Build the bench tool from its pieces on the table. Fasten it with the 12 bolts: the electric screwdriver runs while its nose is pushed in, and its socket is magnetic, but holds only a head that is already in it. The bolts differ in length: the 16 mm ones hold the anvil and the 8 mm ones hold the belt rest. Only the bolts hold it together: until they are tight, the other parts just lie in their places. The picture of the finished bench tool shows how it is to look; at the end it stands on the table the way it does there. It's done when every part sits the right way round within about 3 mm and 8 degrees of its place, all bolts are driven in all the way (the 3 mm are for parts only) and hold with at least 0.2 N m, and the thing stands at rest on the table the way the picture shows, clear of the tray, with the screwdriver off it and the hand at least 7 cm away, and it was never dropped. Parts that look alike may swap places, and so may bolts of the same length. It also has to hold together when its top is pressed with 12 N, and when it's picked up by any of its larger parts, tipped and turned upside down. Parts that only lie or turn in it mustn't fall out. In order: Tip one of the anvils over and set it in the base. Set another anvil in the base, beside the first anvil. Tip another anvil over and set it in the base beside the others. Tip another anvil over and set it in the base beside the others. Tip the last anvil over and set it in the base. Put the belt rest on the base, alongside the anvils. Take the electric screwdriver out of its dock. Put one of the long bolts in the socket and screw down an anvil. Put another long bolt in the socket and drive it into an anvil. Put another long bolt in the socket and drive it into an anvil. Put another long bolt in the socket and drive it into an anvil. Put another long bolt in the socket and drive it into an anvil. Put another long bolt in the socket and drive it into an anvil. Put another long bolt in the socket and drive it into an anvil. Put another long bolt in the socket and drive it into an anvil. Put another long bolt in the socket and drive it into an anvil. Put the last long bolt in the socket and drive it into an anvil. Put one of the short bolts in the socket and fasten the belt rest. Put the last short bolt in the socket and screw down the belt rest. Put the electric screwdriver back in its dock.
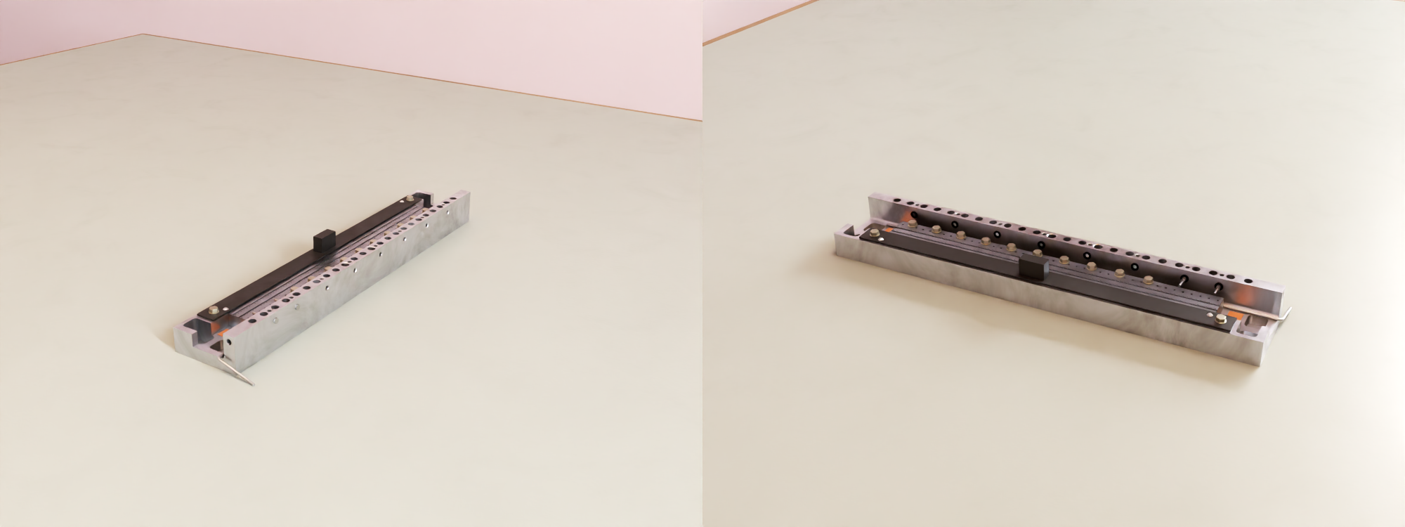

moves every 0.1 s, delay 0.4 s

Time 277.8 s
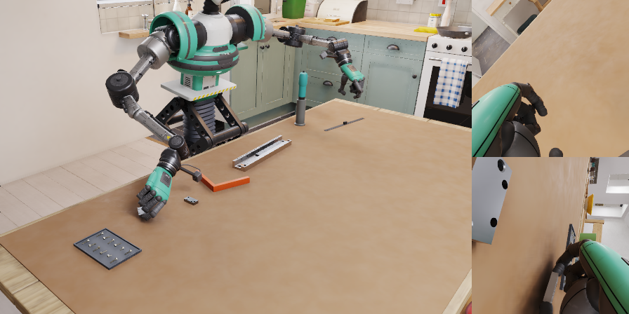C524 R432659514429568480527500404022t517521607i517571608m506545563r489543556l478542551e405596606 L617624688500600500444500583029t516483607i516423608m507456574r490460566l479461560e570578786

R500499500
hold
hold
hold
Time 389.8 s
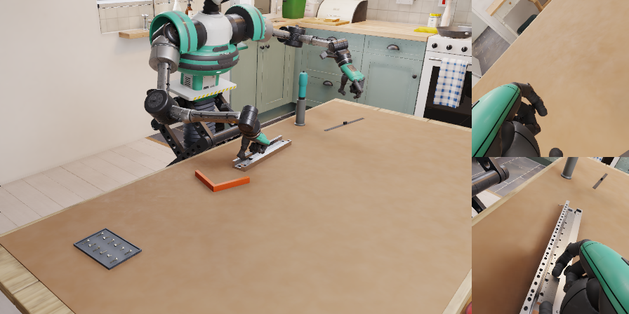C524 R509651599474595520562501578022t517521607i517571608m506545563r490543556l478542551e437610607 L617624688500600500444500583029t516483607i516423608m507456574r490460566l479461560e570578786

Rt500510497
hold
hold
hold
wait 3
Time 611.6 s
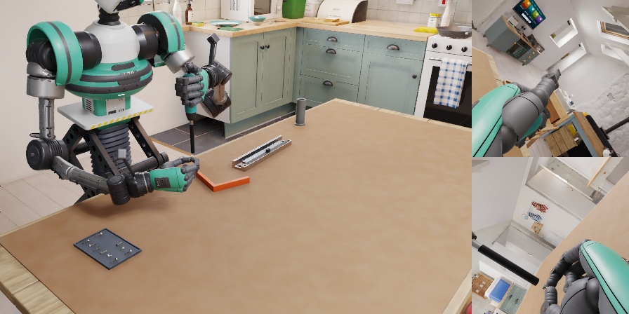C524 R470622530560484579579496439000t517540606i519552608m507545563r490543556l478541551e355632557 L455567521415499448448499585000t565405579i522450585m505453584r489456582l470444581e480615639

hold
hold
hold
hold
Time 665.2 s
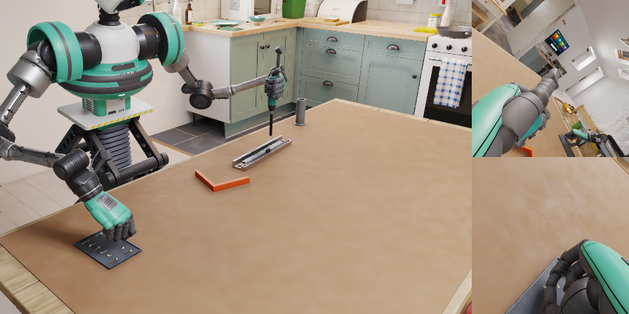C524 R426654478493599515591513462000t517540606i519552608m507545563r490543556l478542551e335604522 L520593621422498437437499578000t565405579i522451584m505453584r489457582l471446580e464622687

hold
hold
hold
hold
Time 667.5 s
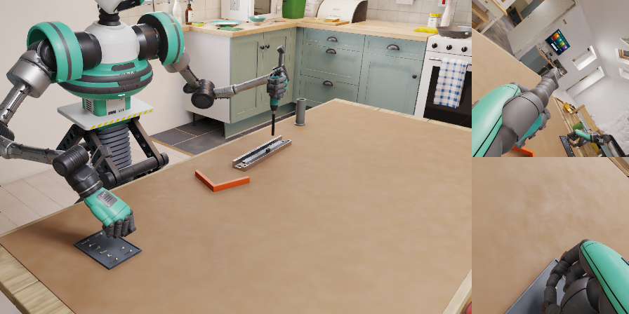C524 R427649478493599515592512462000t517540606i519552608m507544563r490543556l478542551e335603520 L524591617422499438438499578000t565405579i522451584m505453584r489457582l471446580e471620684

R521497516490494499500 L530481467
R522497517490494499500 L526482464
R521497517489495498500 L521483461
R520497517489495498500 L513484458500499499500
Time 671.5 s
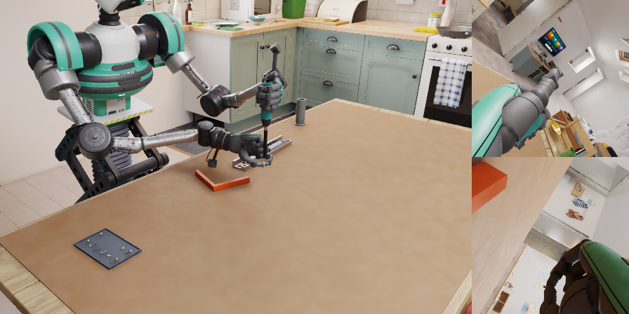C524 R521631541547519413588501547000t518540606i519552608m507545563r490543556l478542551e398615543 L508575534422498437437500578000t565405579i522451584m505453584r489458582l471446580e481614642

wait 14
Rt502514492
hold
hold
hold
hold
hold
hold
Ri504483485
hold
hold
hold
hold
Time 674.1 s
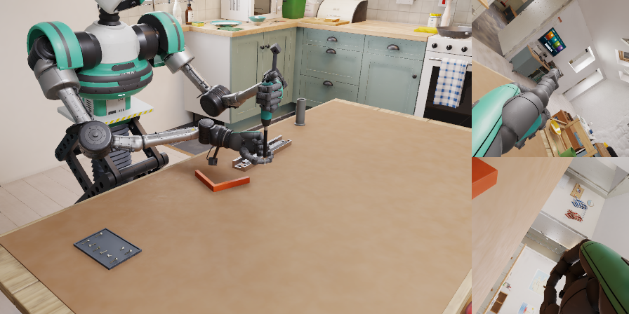C524 R521630541547519414588501548000t518540606i519552608m507545563r490543556l478542551e398615543 L508575533422498437437500578000t565405579i522451584m505453584r489458582l471446580e481614642

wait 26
R499500500500499500500 L499499501500502499500
R499500501500497500500 L499498503500505499500
R500500501500496500500 L499497504500508500500
R499501501500495500500 L499497506500512500500
R499501501500494500500 L498498506500514499500
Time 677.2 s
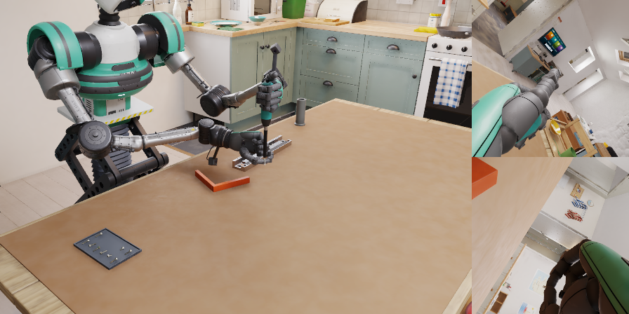C524 R521630541547519414588501548000t518540606i519552608m507545563r490543556l478542551e398615543 L508575534422498438438500578000t565405579i522451584m505453584r489458582l471446580e482614641

R499501501500495500500 L498499506500515499500l500501499
R499500500500497500500 L498499505501513499500
L498498504500510499500
L498498503500506499500
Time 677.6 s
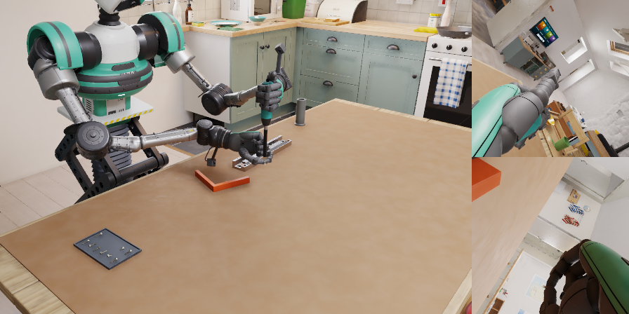C524 R521631541552519417585501553000t518540606i519552608m507545563r490543556l478542551e396615540 L507575536414497449449500586000t565404579i522451584m505453584r489458582l471446580e484610638

Lr500500497
hold
hold
hold
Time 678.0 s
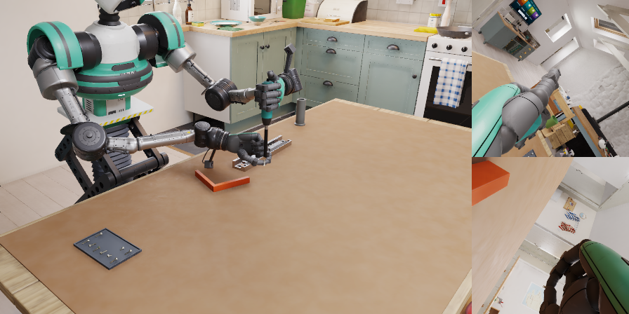C524 R521632541556519419582501557000t518540606i519552608m507545563r490543556l478542551e395614539 L506575538406497466466500594000t565404579i522451584m505453584r489458581l470446580e487606634

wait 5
Rt502514493
hold
Ri504483484
hold
hold
hold
hold
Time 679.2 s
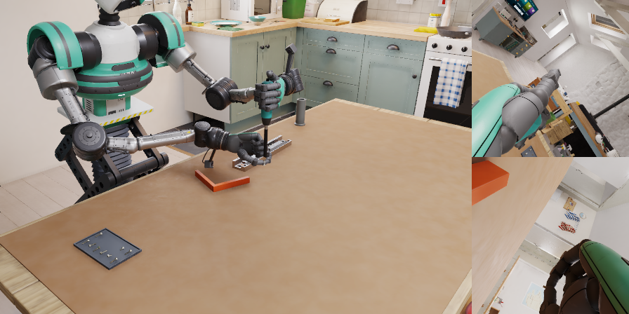C524 R521631541556519419582501557000t518540607i519552608m507545563r490543556l478542551e395614539 L506575539406497466466500594000t565404579i522451584m505453584r489458581l471446580e487606634

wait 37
R500498501500499500500
R500497502
R500496502500499500500
R500496502500498500500
R500496501
R500496501500499500500
R500496502500499500500
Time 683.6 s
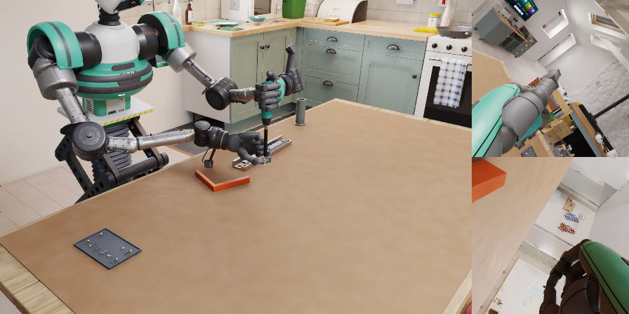C524 R521631542557519420582501558000t518540607i519552608m507545563r490543556l478542551e395614539 L506575539406497466466500594000t565404579i522451584m505453584r489458581l471446580e487606634

R500496503
R499496502
hold
R499498498
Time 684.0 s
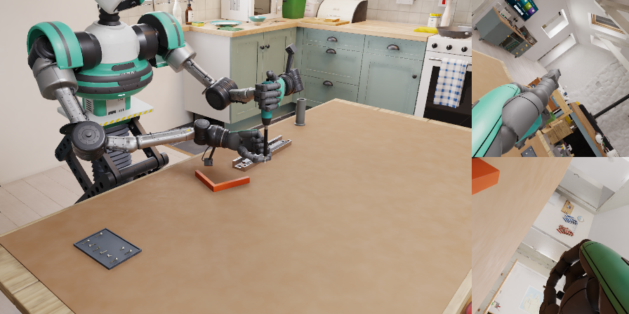C524 R522629542558519421581501559000t518540607i519552608m507545563r490543556l478542551e395613538 L506575539406497466466500594000t565404579i522451584m505453584r489458581l471446580e487606634

R499499497
R500499498
R501499500
R501499501t501514493
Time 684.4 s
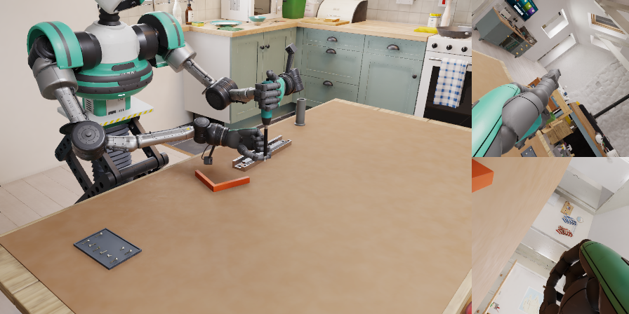C524 R522628542558519421580501559000t518540607i519552608m507545563r490543556l478542551e395613538 L506574539406498466466500594000t565404579i522451584m505453584r489458581l471446580e487606634

R501499502
R500498502
R499499500
R499499499
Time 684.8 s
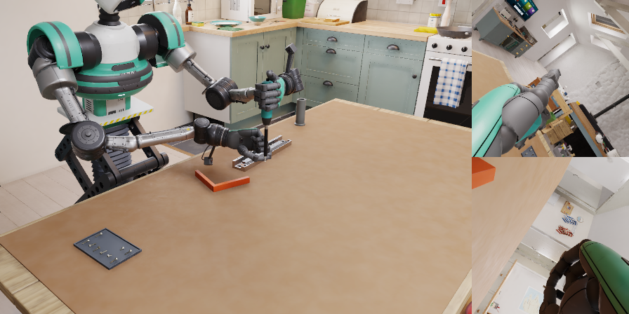C524 R522628542558519421580501559000t518540607i519552608m507545563r490543556l478542551e395613538 L506575539406498466466500594000t565404579i522451584m505453584r489458581l471447580e487606634

R499498500
hold
hold
R499498500
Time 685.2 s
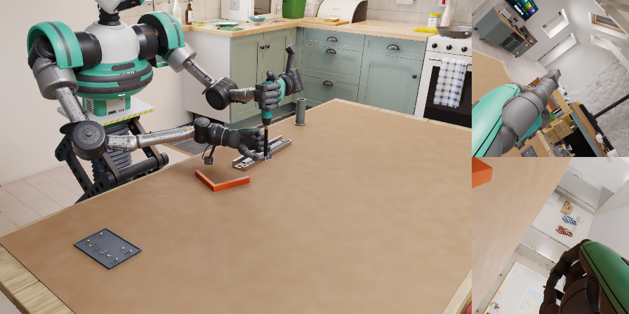C524 R522628542558519421580501559000t518540607i519552608m507545563r490543556l478542551e395613538 L506575539406498466466500594000t565404579i522451584m505453584r489458581l471447580e487606634

hold
hold
hold
Ri504483483
hold
hold
Rt501513493
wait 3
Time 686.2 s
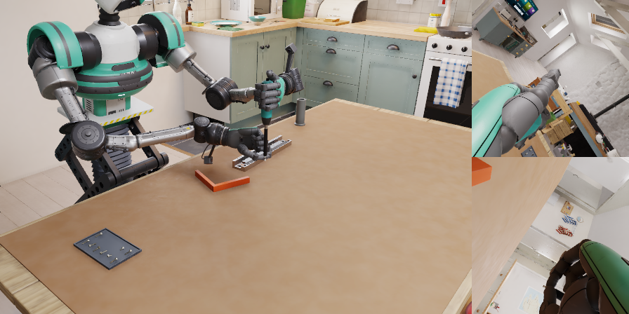C524 R522628542558519421580501559000t518540607i519552608m507545563r490543556l478542551e395613537 L506574539406498466466500594000t565404579i522451584m505453584r489458581l471447580e487605634

hold
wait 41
R500499500
Rt500513493
hold
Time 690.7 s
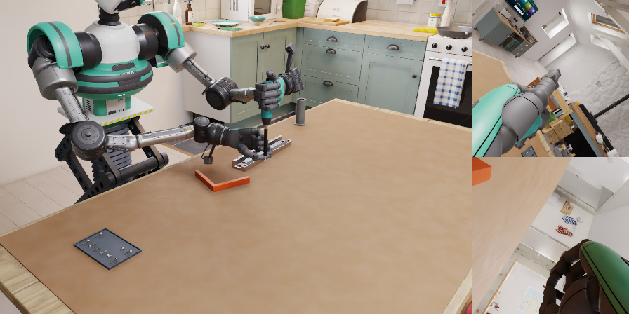C524 R522628542558519421580501559000t518540607i519552608m507545563r490543556l478542551e395613537 L506575539406498466466500594000t565404579i522451584m505453584r489458581l471447580e487605634

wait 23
Ri504482483
hold
hold
Rt500512494i504484485
Rt500505498i502492494
Rt500499500i500501500
hold
Rt500498500i500502500
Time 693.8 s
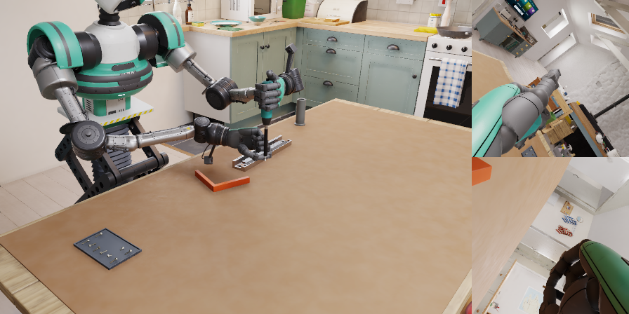C524 R522628542558519421580501559000t518540607i519552608m507545563r490543556l478542551e395613537 L506575539406498466466500594000t565404579i522451584m505453584r489458581l471447580e487605634

Rt500497500i500503500
Rt500495500i500504500
Rt500495500
Rt500498500i500504500m500500502r500499501l500499501
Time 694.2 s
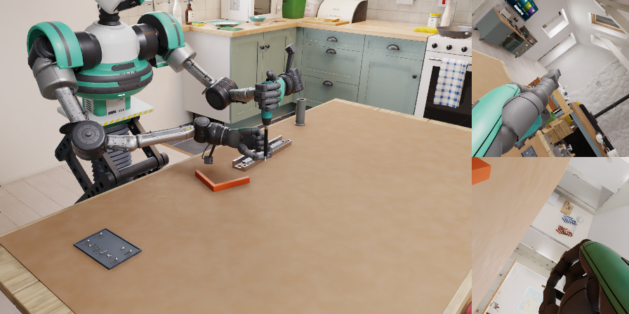C524 R522627542558519421580501559000t518539607i519553608m507545563r490543556l478542551e395613537 L506575539406498466466500594000t565404579i522451584m505453584r489458581l471447580e487606634

Rt499501500i499502500m500499506r500500503l501498503
Rr500499504l500498505
Rm499500506r500499503l500499503
Rm499500506r500497504l500500502
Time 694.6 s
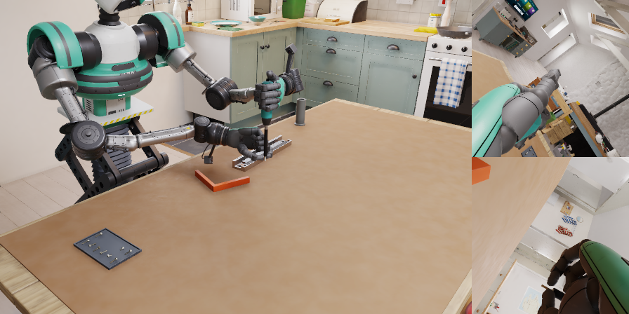C524 R522627542558519421580501559002t518534607i519557608m507544563r490543556l478541551e395613537 L506575539406498466466500594000t565404579i522451584m505453584r489458581l471447580e487606634

R498500503r500498504l501500502
R495500506r500498503
R492500509r500500502l500500502
R490501512m500500501r500500502l500500502
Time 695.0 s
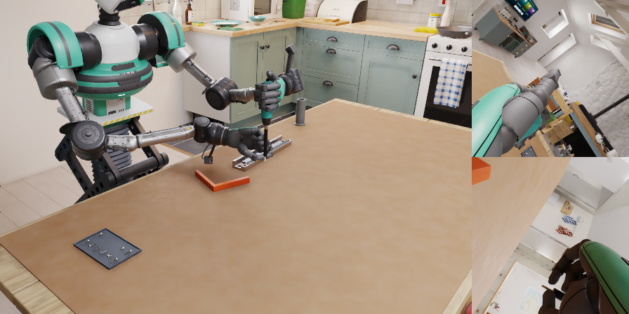C524 R522628542558519421580501559001t518535607i518558608m506544570r490542560l478539555e395613537 L506575539406497466466500594000t565404579i522451584m505453584r489458581l471447580e487606634

R488502506502502500500 L500500508
R486501496504505501500r500501501l500500502 L502503519500499499500
R480502486507508502500 L504506533500497500500
R473504479510512502500 L505508543500496500500
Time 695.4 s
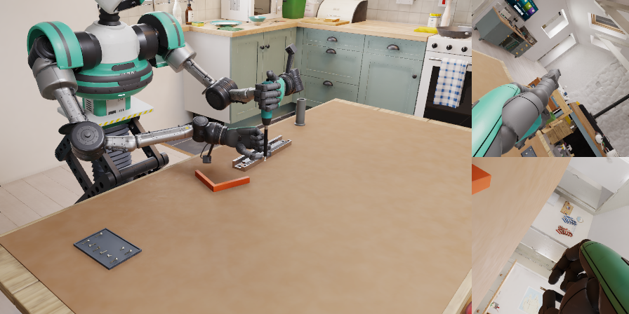C524 R519628546558519421580501560001t517535607i518559608m506543573r490540565l479539558e393615538 L506575539406497466466500594000t565404579i522451584m505453584r489458581l471447580e487606634

R468505477512514503500e481505494 L506509549500496499500
R467504477512514503500 L506510551500496499500
R467504477512514503500 L506510551500496500500
R466504476512514503500 L505509551499496500500
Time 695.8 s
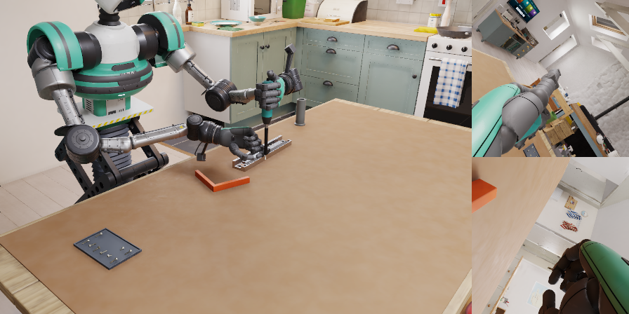C524 R510630540548529417587497550001t517535607i518559608m506543574r490540566l478539560e387617537 L508577551408497462462500592000t565404579i522451584m505453584r489458581l471447580e485612645

R465505475513513502500 L504509551499496500500
R465507473514513501500 L503509550500497499500r500500497
R465506472514512500500 L504509549500497499500
R466504473515511500500e474497490 L506510549500497500500
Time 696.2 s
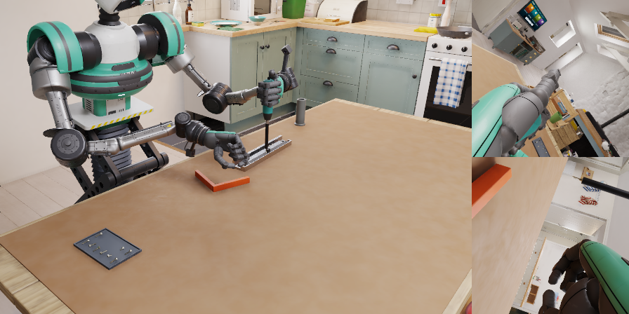C524 R497632531532544416594494533001t517535607i518559608m506543574r490541566l478539560e378619534 L510581570410497456456500590000t565404579i522451584m505453584r489458581l471447580e480618662

R465503474515511499500 L507511549500496500500
R463503474515510498500 L506510549500496500500
R461505473516509497500 L505510549500497499500
R462506471516509497500 L505512548499497499500
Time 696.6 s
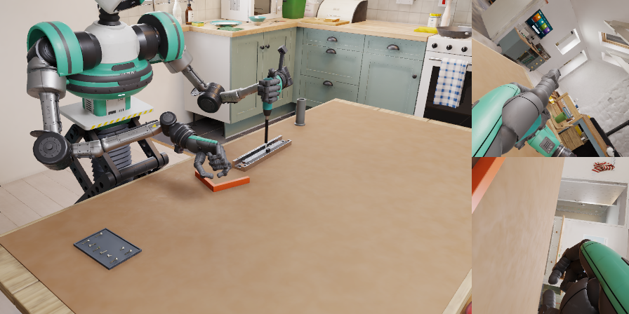C524 R479636519516564424599490512001t517535607i518559608m506543574r490541566l478539560e367619531 L513586594414497449449500586000t565404579i522451584m505453584r489458581l471447580e473621676

R463507470516510498500 L505515534
R463508470516509498500 L503518516500499500500
R463508471516508497500 L501514504r500500497
R463508471517507497500e464475491
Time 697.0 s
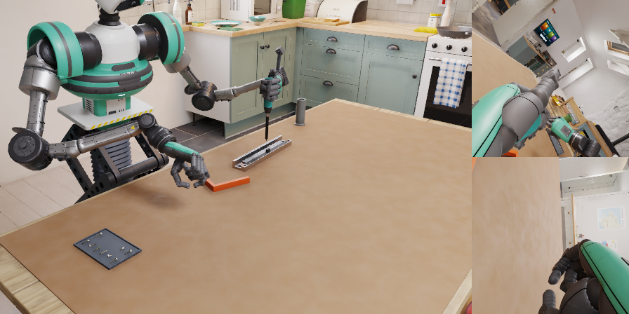C524 R465638509510578438599485497001t517535607i518559608m506543574r490541566l478539560e351616528 L515590612417497444444500583000t565404579i522451584m505453584r489458581l471447580e465622686

R463507471517505497500 Le502497503
R464505471517504496500
R465504471518503496500
R465504472518502496500
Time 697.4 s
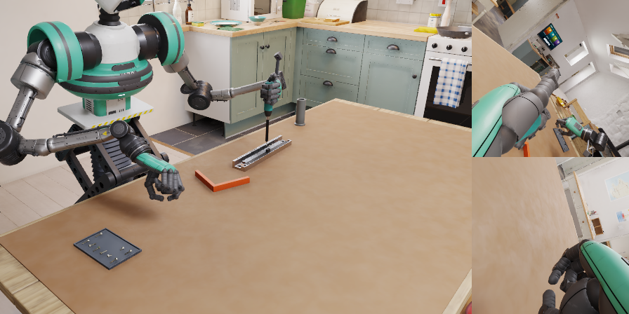C524 R449642497507590457597484481001t517535607i518559608m506543574r490541566l478539560e336608524 L516597619418496442442501582000t565404579i522451584m505454584r489458581l471447580e463623687

R465503472518502496500
R465503472518502496500 L500499500
R466505472518502496500
R468509473517502495500
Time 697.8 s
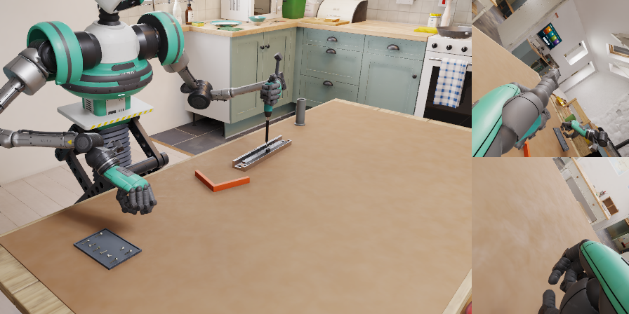C524 R432645484511598485595485471001t517535607i518559608m506543574r490541566l478539560e323592521 L516597619418496443443501582000t565404579i522451584m505454584r489458581l471447580e463622688

R477514481513501496500
R489519490
R497515496
R500506499
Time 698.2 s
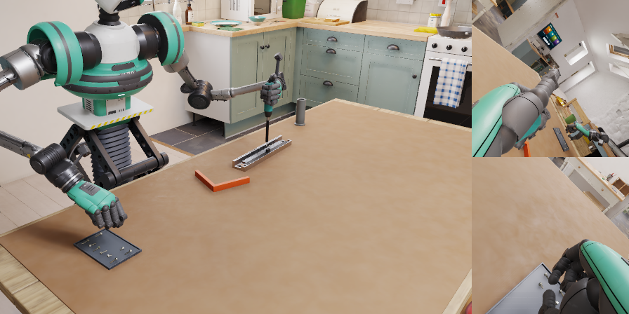C524 R417648472517598510593488465001t517535607i518559608m506543574r490541566l478539560e319584520 L516597619418496443443501582000t565404579i522451584m505454584r489458581l471447580e463622688

R500500500500500500500
hold
hold
hold
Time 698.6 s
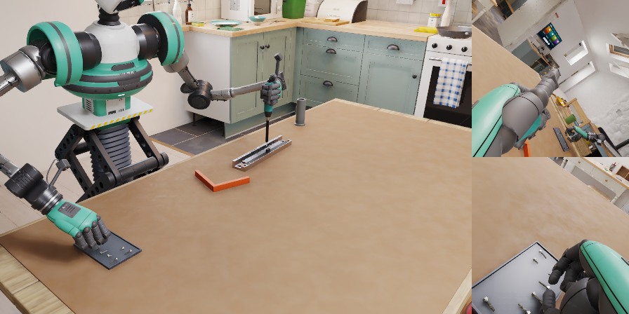C524 R414654470518597515593488464001t517535607i518559608m506543574r490541566l478539560e320590521 L516597619418496443443501582000t565404579i522451584m505454584r489458581l471447580e463622688

hold
hold
hold
hold
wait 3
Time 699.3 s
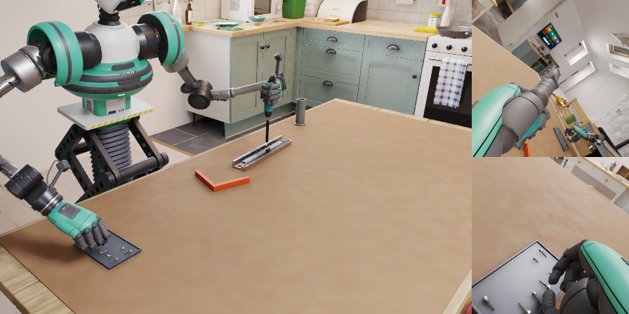C524 R414654470518597515593488464001t517535607i518559608m506543574r490541566l478539560e320590521 L516597619418496443443501582000t565404579i522451584m505454584r489458581l471447580e463622688

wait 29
L500500501
L499502501
L499503501
L499503501
L500502501
L500502500
L500502499
L499503499
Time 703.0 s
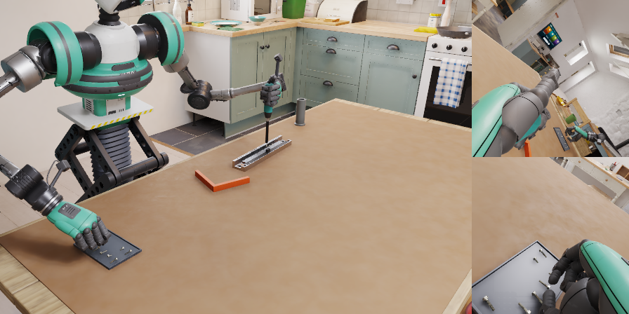C524 R414654470518597515593488464001t517535607i518559608m506543574r490541566l478539560e320590521 L516598619418496443443501582000t565404579i522451584m505454584r489458581l471447580e463622688

L499503499
L500499500
hold
hold
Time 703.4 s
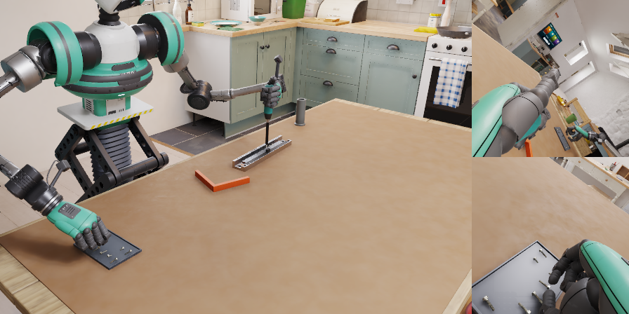C524 R414654470518597515593488464001t517535607i518559608m506543574r490541566l478539560e320590521 L516599619418496443443501582000t565404579i522451584m505454584r489458581l471447580e463622687

hold
hold
hold
hold
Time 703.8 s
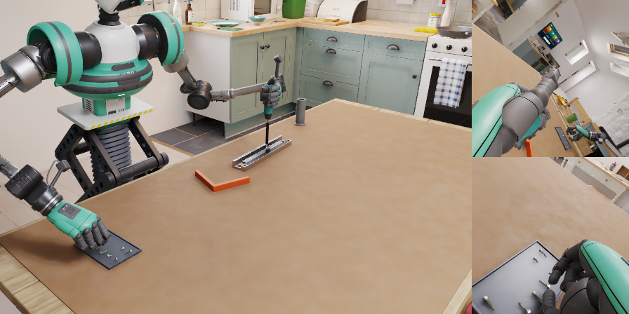C524 R414654470518597515593488464001t517535607i518559608m506543574r490541566l478539560e320590521 L516599619418496443443501582000t565404579i522451584m505454584r489458581l471447580e463622688

hold
hold
hold
hold
hold
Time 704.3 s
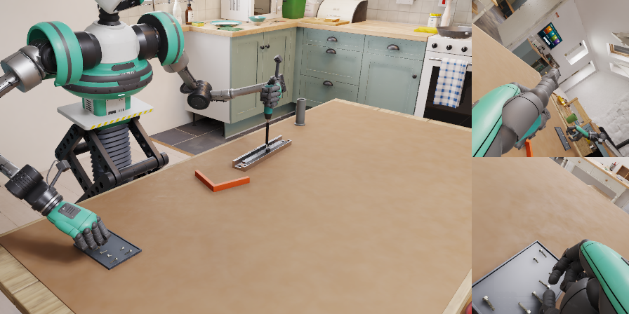C524 R414654470518597515593488464001t517535607i518559608m506543574r490541566l478539560e320590521 L516599619418496443443501582000t565404579i522451584m505454584r489458581l471447580e463622688

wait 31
L499499499
hold
L500499498
hold
L500500499
L500500499
L500501500
